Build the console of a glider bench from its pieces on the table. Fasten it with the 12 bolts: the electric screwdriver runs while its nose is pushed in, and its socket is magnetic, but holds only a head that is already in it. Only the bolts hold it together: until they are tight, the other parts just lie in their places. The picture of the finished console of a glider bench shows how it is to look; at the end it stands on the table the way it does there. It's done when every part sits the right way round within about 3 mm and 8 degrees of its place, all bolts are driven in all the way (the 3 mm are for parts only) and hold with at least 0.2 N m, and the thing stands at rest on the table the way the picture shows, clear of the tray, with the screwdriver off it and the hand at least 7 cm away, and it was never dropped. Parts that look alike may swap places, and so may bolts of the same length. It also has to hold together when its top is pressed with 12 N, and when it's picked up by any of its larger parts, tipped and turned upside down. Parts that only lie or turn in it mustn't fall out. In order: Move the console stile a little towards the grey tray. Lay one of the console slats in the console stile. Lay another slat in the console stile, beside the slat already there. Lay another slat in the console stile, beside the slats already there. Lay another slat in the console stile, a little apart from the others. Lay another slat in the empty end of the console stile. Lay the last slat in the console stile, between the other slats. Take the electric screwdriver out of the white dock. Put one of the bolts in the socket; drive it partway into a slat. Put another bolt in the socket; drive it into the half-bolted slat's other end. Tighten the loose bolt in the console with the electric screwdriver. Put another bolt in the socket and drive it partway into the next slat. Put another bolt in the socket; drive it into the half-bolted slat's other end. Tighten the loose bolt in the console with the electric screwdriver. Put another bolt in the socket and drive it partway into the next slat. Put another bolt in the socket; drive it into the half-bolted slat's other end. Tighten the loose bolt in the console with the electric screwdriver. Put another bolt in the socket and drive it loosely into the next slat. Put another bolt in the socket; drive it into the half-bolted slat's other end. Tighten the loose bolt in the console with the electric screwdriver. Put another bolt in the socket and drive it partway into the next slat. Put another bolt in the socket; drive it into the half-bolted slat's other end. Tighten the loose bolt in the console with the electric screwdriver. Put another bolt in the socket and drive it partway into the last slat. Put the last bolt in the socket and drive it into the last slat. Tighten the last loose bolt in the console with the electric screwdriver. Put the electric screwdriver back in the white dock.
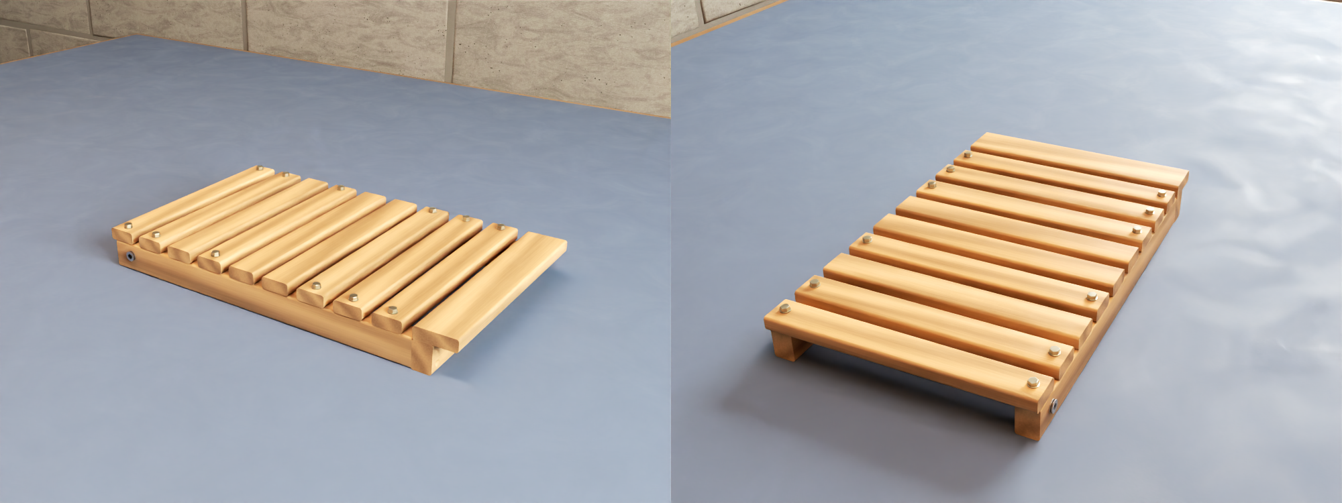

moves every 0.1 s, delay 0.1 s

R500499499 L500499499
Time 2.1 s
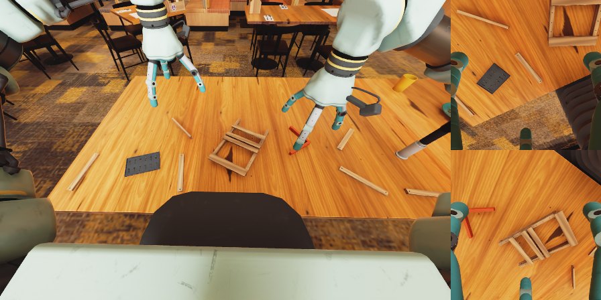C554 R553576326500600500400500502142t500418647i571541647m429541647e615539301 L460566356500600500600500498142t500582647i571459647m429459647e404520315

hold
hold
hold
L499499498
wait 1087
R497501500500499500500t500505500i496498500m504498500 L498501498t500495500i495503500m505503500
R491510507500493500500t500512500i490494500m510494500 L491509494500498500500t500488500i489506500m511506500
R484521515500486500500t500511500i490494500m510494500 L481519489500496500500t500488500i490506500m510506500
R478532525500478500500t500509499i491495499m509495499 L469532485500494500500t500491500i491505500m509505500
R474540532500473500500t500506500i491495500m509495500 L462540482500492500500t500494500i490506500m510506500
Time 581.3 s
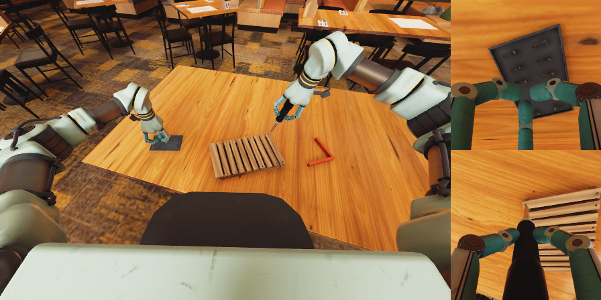C555 R554600373493599510448505414023t500482646i516509646m481512646e602550312 L420641367500600500480500598012t500514632i512493632m488493633e385575305

R489492517m526483483
R495494507
hold
hold
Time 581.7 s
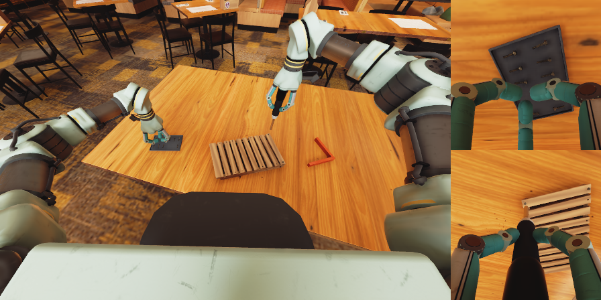C555 R551599377499600500449499414023t500482646i516509646m481512646e592545318 L420641366500600500480500598012t500514632i512493632m488493633e386575305

hold
hold
hold
hold
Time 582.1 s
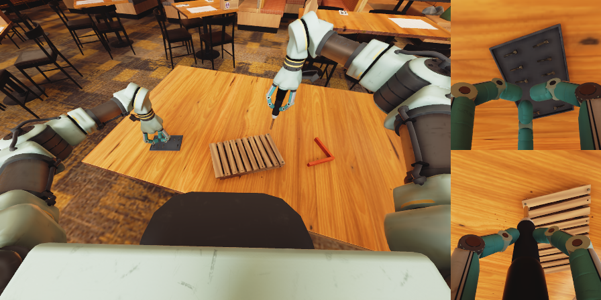C555 R551599377500600500449500414023t500482646i516509646m481512646e591545318 L420641367500600500480500598012t500514632i512493632m488493633e385575305

hold
hold
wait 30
R502495492
R505490481
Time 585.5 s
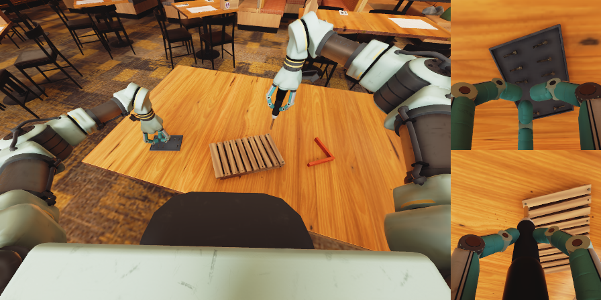C555 R551599377500600500449500414023t500482646i516509646m481512646e592545318 L420641367500600500480500598012t500514632i512493632m488493633e385575305

R509486466
R513487451500501501500
R515490440
R516493434
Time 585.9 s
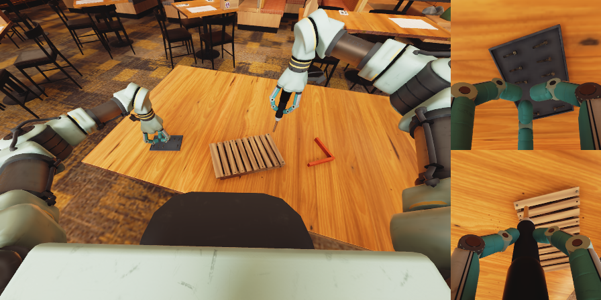C555 R555595364499600501448500415023t500482646i515509646m481512646e603544311 L420641367500600500480500598012t500514632i512493632m488493633e385575305

R516494433499500501500
R515495434
R512501445499500501500
R507511463
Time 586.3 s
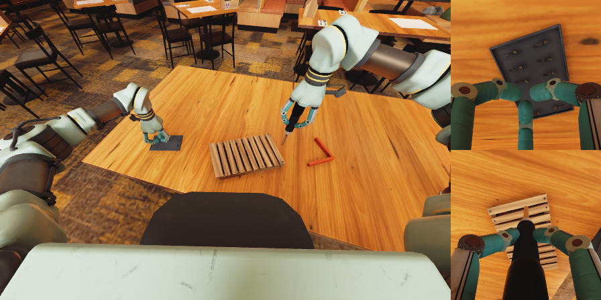C554 R560594343498600501448500415023t500482646i515509646m481512646e617545301 L420641367500600500480500598012t500514632i512493632m488493633e385575306

R503518480m527483482
R501518491
R500512496
hold
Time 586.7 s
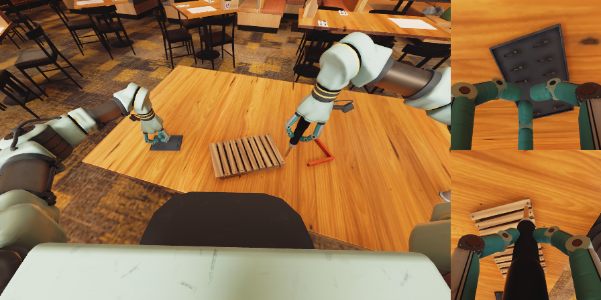C555 R560600338498600500448499415023t500482646i515509646m481512646e619549298 L420641367500600500480500598012t500514632i512493632m488493633e385575306

hold
Ri476486484
hold
hold
hold
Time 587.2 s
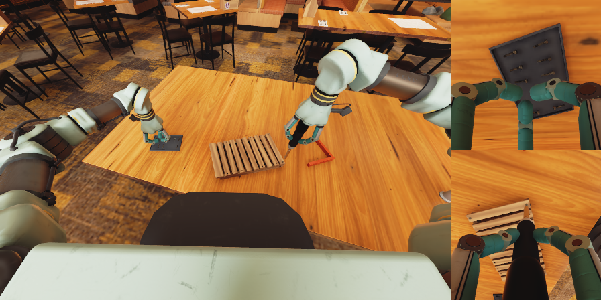C555 R560601338498600500448499415023t500482646i515509646m481512646e619550298 L420641367500600500480500598012t500514632i512493632m488493633e385575306

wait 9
Rm526482482
hold
hold
hold
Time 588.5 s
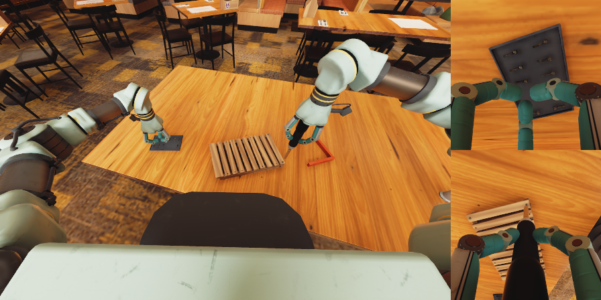C555 R560601338498600500448499415023t500482646i515509646m481511646e619550298 L420641367500600500480500598012t500514632i512493632m488493633e385575306

hold
hold
Ri477486484m527483482
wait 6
R499500498
R499506498
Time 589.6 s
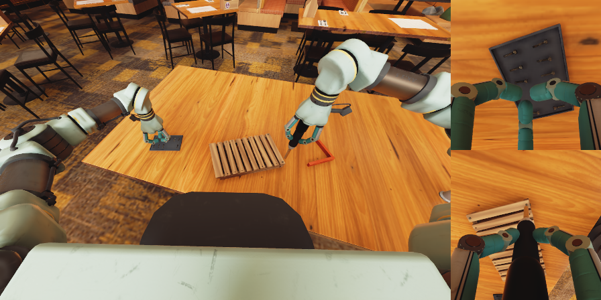C555 R560601338498600500448499415023t500482646i516509646m481512646e619550298 L420641367500600500480500598012t500514632i512493632m488493633e385575306

R499510497
R499512498
R499510498
R499507498
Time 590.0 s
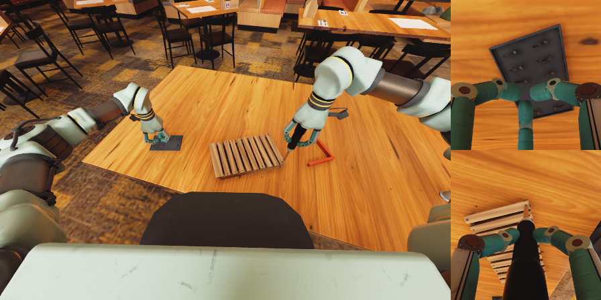C555 R560605338498600500448499415023t500482646i516509646m481512646e619552298 L420641367500600500480500598012t500514632i512493632m488493633e385575306

R499504498
hold
hold
Rm526482482
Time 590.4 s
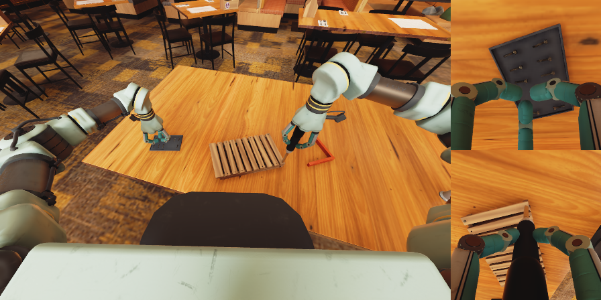C555 R560607337498600500448499415023t500482646i515509646m481511646e619553298 L420641367500600500480500598012t500514632i512493632m488493633e385575306

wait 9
Rm527482482
hold
R500498499
R501499499
hold
R500500498
R500500498
R499501498
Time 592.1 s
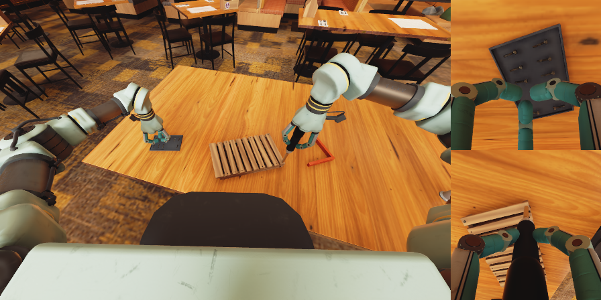C555 R560608337498600500448499415023t500482646i515509646m481511646e620553298 L420641367500600500480500598012t500514632i512493632m488493633e385575306

R500501499
R500502499
R500503499
R500504499
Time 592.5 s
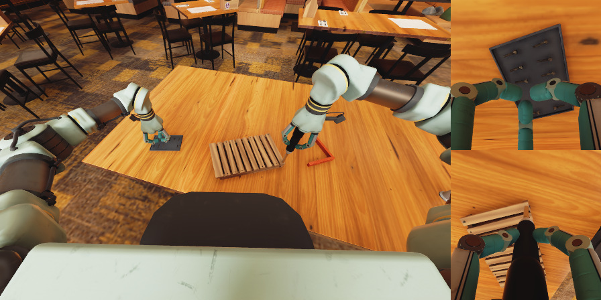C554 R560608338498600500448499415023t500482646i516509646m481511646e620554298 L420641367500600500480500598012t500514632i512493632m488493633e385575306

R500504498
R501504498
hold
Ri477487485
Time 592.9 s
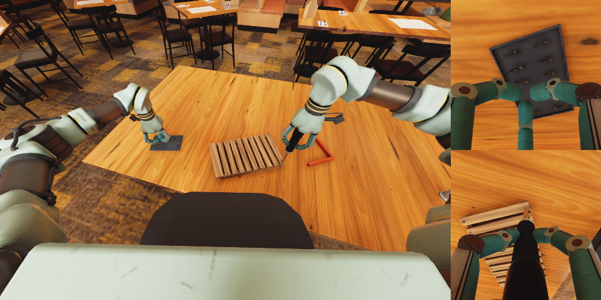C554 R560609338498600501448499415023t500482646i516509646m481511646e620554298 L420641367500600500480500598012t500514632i512493632m488493633e386575306

hold
hold
hold
hold
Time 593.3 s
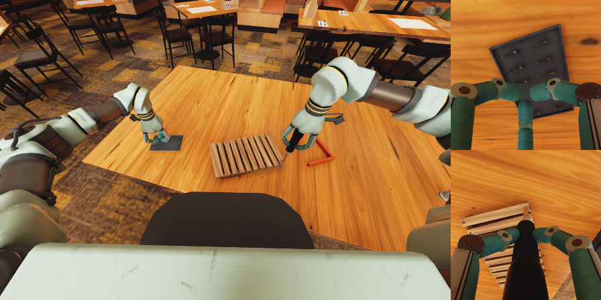C554 R560609338498600501448499415023t500482646i516509646m481512646e620554298 L420641367500600500480500598012t500514632i512493632m488493633e385575306

hold
Rm526482482
hold
hold
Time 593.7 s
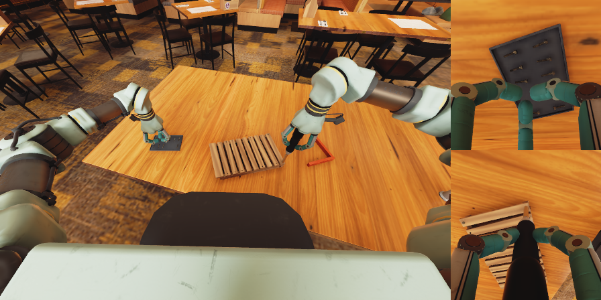C554 R560609338498600501448499415023t500482646i515509646m481511646e620554298 L420641367500600500480500598012t500514632i512493632m488493633e385575306

hold
R500502498
R501505498
R501508498
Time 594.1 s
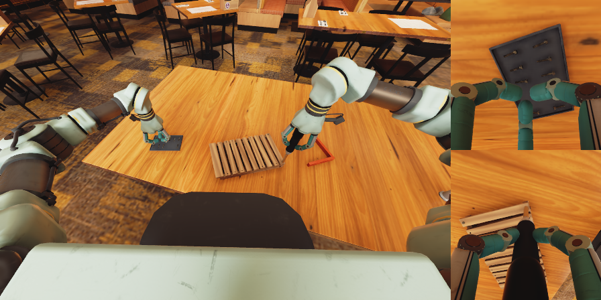C554 R560609338498600501448499415023t500482646i516509646m481511646e620554298 L420641367500600500480500598012t500514632i512493632m488493633e385575306

R501511498
R501513499
R501516499
R501518499i476486483m526484483
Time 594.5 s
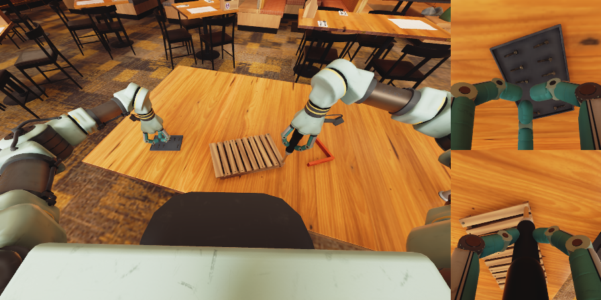C554 R561610338498600501448500415022t500483646i516509646m481512646e620555299 L420641367500600500480500598012t500514632i512493632m488493633e386575307

hold
R502518499
hold
hold
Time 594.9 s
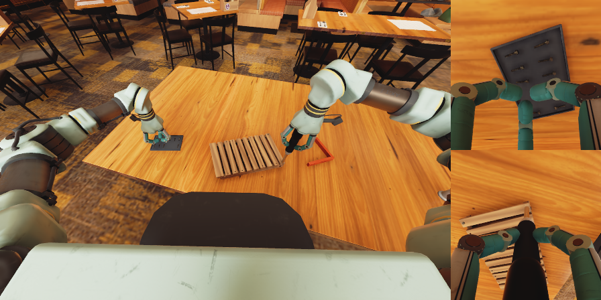C554 R561610339498600501448500415022t500483646i516509646m482512646e620555299 L421641368500600500480500598012t500514632i512493632m488493633e386575307

hold
hold
hold
R502518497
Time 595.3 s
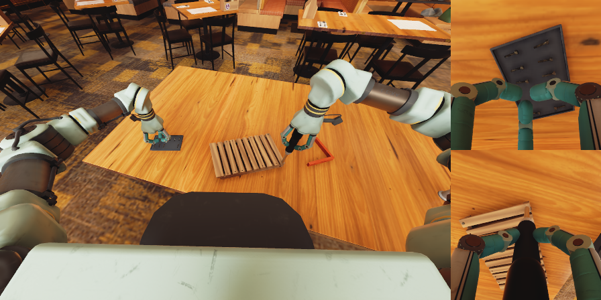C554 R561610339498600501448500415022t500483646i516509646m482512646e620555299 L420641368500600500480500598012t500514632i512493632m488493633e386575307

R502519497
hold
hold
Ri473489484
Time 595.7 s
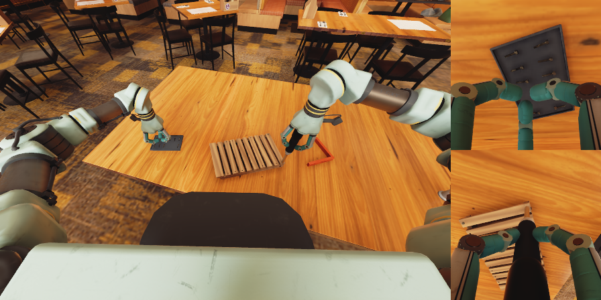C554 R561611339498600501448500414023t500484646i519503645m488518645e620556299 L421641368500600500480500598012t500514632i512493632m488493633e386575307

R502519497m519477485
hold
hold
hold
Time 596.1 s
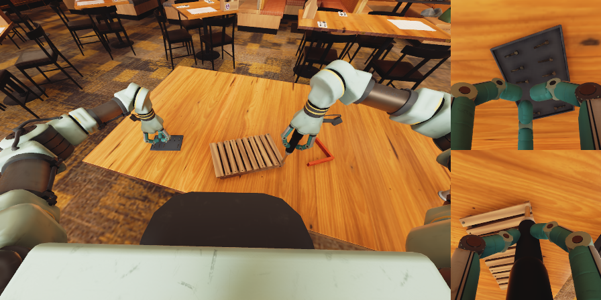C554 R560611339498600501448500415023t500484646i519504645m488518645e620556299 L421641368500600500480500598012t500514632i512493632m488493633e386575307

hold
hold
hold
hold
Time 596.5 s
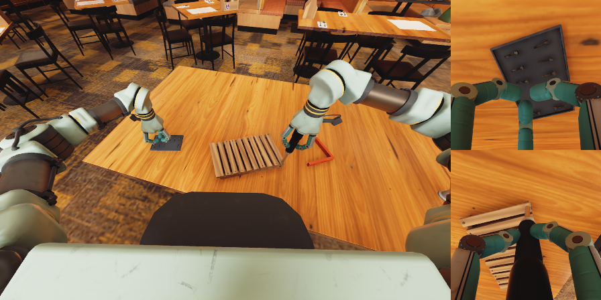C554 R560611339498600501448500415023t500484646i519504645m488518645e620556299 L421641368500600500480500598012t500514632i512493632m488493633e386575307

hold
hold
hold
hold
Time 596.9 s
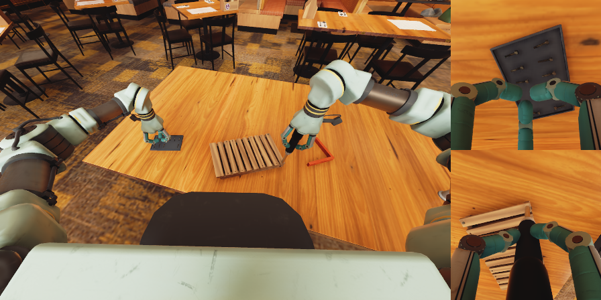C554 R560611339498600501448500415023t500484646i519504645m488518645e620556299 L421641368500600500480500598012t500514632i512493632m488493633e386575307

R503520497t500512495i484495493m512488493
Rt500501500i498499500m501499500
Rt500499500i501501500m499500500
Rt500497500i502501500m498501500
Rt500497500i502502500m497501500
Rt500491500i505505500m493501500
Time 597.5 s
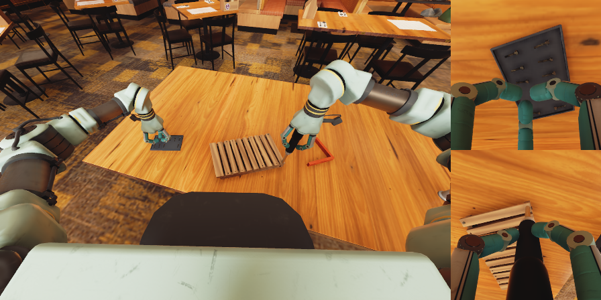C554 R561611339498600502448500415028t500481646i522504646m486520646e620556299 L421641368500600500480500598012t500514632i512493632m488493633e386575307

Rt500490500i506509500m489499500
Ri503508501m492497501
Rm495496501
hold
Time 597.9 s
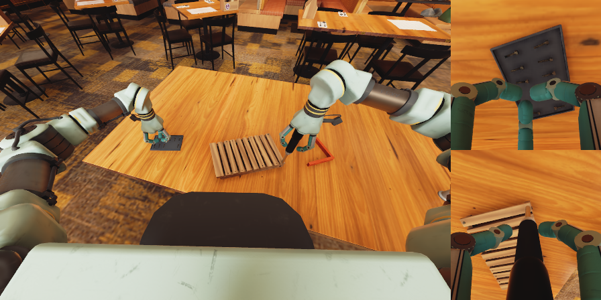C554 R561611339498600502448500415043t500471647i527513646m476518646e620556299 L421641368500600500480500598012t500514632i512493632m488493633e386575307

Rt500499500i499501500m499498500
R502521495497500499500
R502521494496500499500m499499500
hold
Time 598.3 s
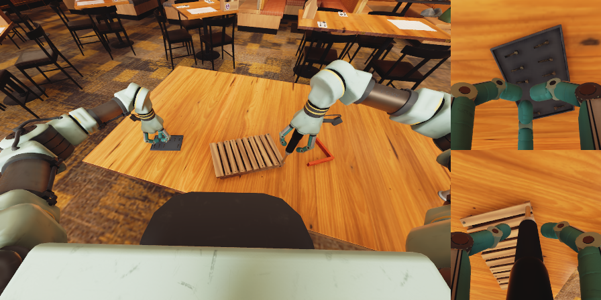C554 R560611339498600501448500415044t500470647i526515647m475515647e620556299 L421641368500600500480500598012t500514632i512493632m488493633e386575307

Rt500505500i495498500m504497500
hold
Rt500505500i496498500m504497500
Rt500505500i496497500m504497500
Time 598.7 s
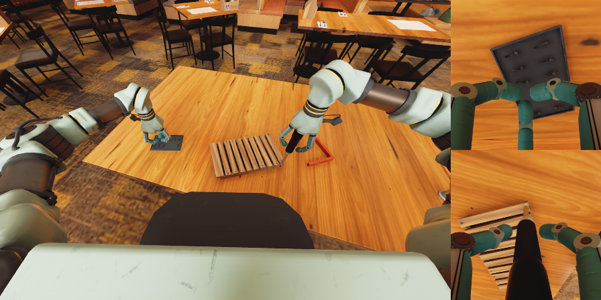C554 R560611339498600500448499415034t500475646i522513647m478513647e620556300 L421641368500600500480500598012t500514632i512493632m488493633e387575307

Rt500505500i496497500m504498500
Rt500505500i496497500m505498500
Rt500505500i495498500m501500500
Rt500505500i499500500
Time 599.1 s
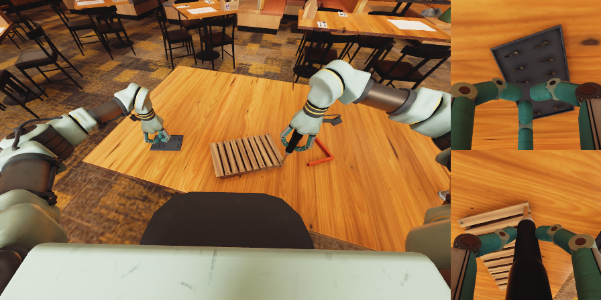C554 R560611339498600500448499415026t500481647i519511647m480511647e620556300 L421641368500600500480500598012t500514632i512493632m488493633e387575307

Rt500503498i494497497m506497497
Rt500511494i484491491m517490491
R503521496t500518490i475486485m526485485
Rt500520489i473485482m528484482
Rm527485483
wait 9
R503516497498500499500
R503507498499500498500
R503501498500500499500
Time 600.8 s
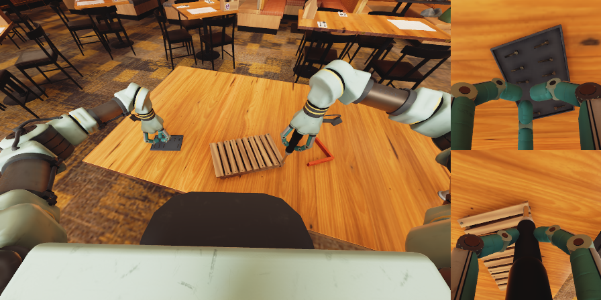C554 R560611339498600500448499415023t500482646i517510646m482510646e620555299 L421641368500600500480500598012t500514632i512493632m488493633e386575307

R504498497i474485483
R508498494503500504500
R514499490506500509500
R522501486508500515500
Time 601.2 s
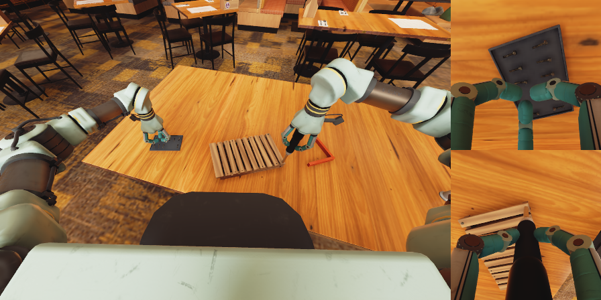C555 R562610337494600502448499414023t500483646i517510647m481510647e623556294 L420641367500600500480500598012t500514632i512493632m488493633e386575306

R526503484510500518500
R529506484511501520500
R528508484511501520500
R526507486510500518500
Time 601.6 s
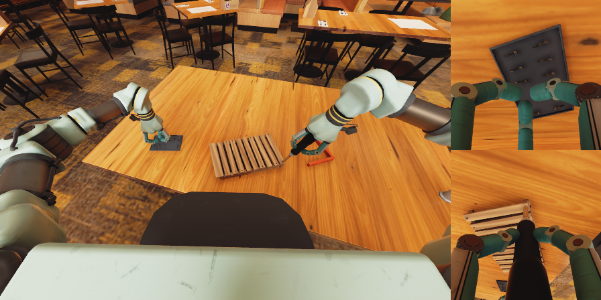C554 R569611333472595514448498414023t500483646i517510646m481510647e635560274 L420641367500600500480500598012t500514632i512493632m488493633e385575306

R521504489508500514500
R514497492
R508487494500501500500
R497477499496500493500
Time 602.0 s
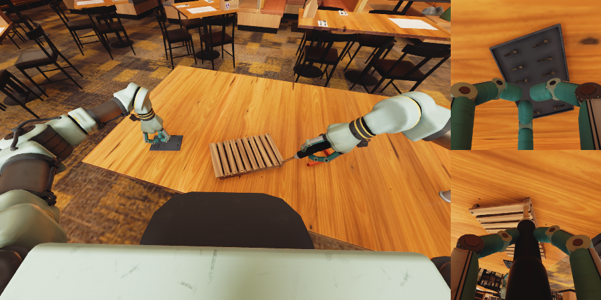C554 R574612330460589521449497414023t500482646i517509647m482510647e639560261 L420641367500600500480500598012t500514632i512493632m488493633e385575306

R487470504493500486500
R478469509490500481500
R472472513489500479500
R468478515489500478500i473486482
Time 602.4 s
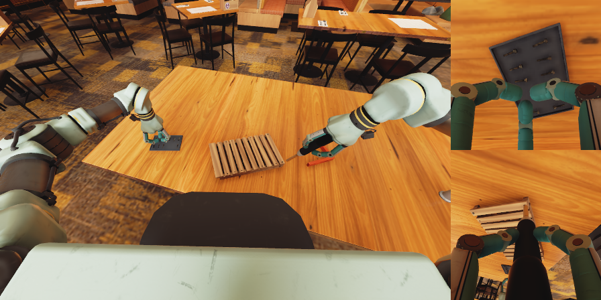C554 R571603332474596513448498414023t500482646i517509647m482510647e633557278 L420641367500600500480500598012t500514632i512493632m488493633e385575306

R465484517489500478500
R470489514491500481500
R481493509
hold
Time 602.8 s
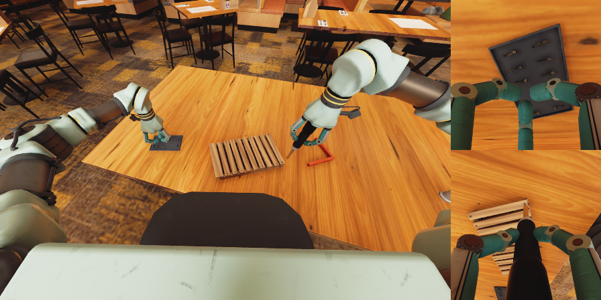C555 R561599337499600500448500414023t500482646i517509647m482510647e620550298 L420641367500600500480500598012t500514632i512493632m488493633e386575305

hold
hold
hold
hold
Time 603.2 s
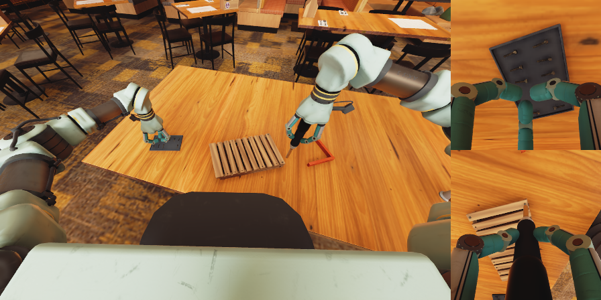C554 R560599337500600500448500415023t500482646i517509647m482510647e618550299 L420641367500600500480500598012t500514632i512493632m488493633e385575306

hold
hold
hold
hold
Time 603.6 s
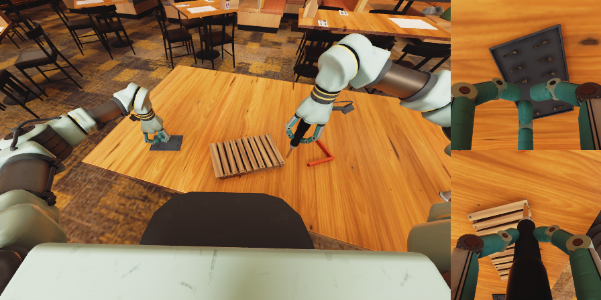C555 R560599337500600500448500414023t500482646i517509647m482510647e619550299 L420641367500600500480500598012t500514632i512493632m488493633e385575306

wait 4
Ri473487482
hold
hold
hold
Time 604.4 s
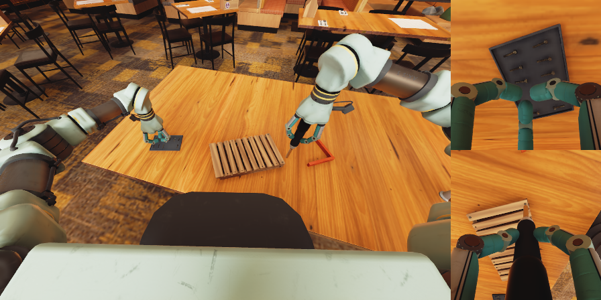C555 R560599337500600500448500415023t500482646i517510647m481510647e619550299 L420641367500600500480500598012t500514632i512493632m488493633e385575306

hold
hold
hold
hold
hold
hold
hold
Ri473486482
hold
hold
hold
hold
hold
hold
hold
Rm528486483
hold
hold
hold
hold
hold
hold
hold
hold
hold
hold
hold
hold
hold
hold
hold
hold
hold
hold
hold
hold
hold
hold
hold
hold
Rt500519490
hold
hold
hold
hold
hold
Ri473487482
hold
hold
hold
hold
hold
hold
hold
hold
hold
hold
hold
hold
hold
hold
hold
hold
hold
hold
hold
hold
hold
hold
hold
hold
hold
hold
hold
Rm528487483
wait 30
Ri472487482
hold
hold
hold
hold
hold
L500502499
L501510498
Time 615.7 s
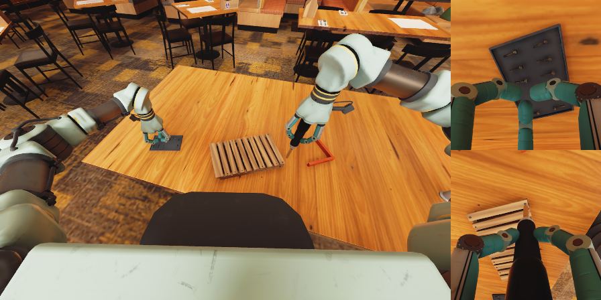C555 R560599337500600500448500414023t500482646i517510647m482510647e619550299 L420641367500600500480500598012t500514632i512493632m488493633e385575306

L502518497
L502522497
L501520497
L500515498
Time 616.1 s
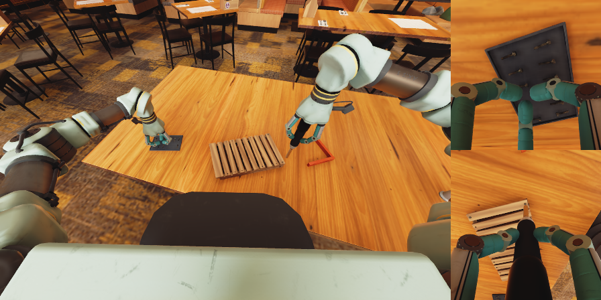C555 R560599337500600500448500414023t500482646i517510647m482510647e619550299 L421647366500600500480500598012t500514632i512493632m488493633e386579305

L499510498
L499507498
L499505498
hold
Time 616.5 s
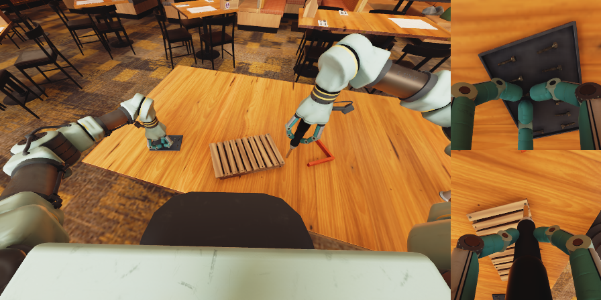C555 R560599337500600500448500414023t500482646i517510647m482510647e619550299 L421651366500600500480500598012t500514632i512493632m488493632e387580305

hold
Lt500499501i499500501m501501501
Lt500495501i496502501m504503501
hold
Lt500495500i496502500m504503500
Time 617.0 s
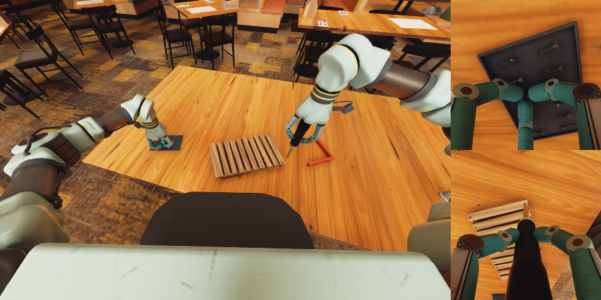C554 R560599337500600500448500414023t500482646i517510647m482510647e619550299 L420651366500600501480499598004t500510633i509495633m491495633e387580305

Lt500495500i496502500m504503500
Lt500499499i498501499m502501499
Lt500498497i496503496m504502496
Lt500496496i493504494m507504494
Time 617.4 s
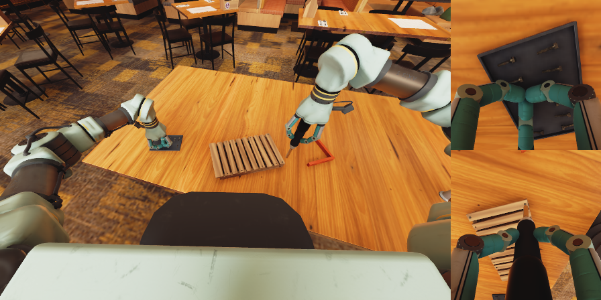C554 R560599337500600500448500414023t500482646i517510647m482510647e618550299 L420651366500600501480499598001t500509632i508496632m493496632e387580305

hold
L500494498i494503496m506503496
L500486498
L500478499
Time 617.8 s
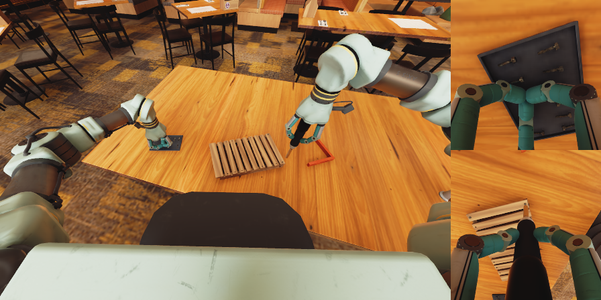C555 R560599337500600500448500414023t500482646i517510647m482510647e619550299 L421650366500600500480500598000t500508632i507496632m493497631e387580305

L500474499
L499479499
L500487498
L500494499m504502497
